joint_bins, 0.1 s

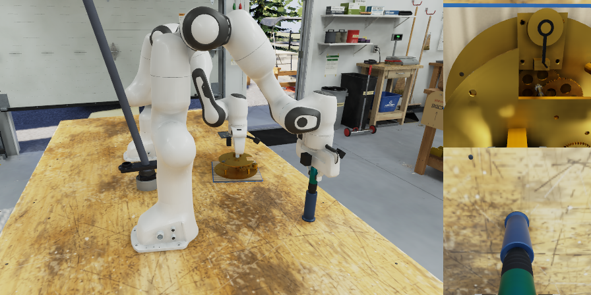R joints 1 2 -10 142 0 36 -8, 531 -432 179, 1 0 -100, -1 -100 0, 30. L joints 55 18 -13 139 11 23 18, 430 40 82, 0 -1 -100, -26 -97 1, 12. Camera -75 -1236 654, 29 88 -37, 95 -32 0

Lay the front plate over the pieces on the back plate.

128 128 128 128 128 128 128 3 128 128 128 128 128 128 128 0
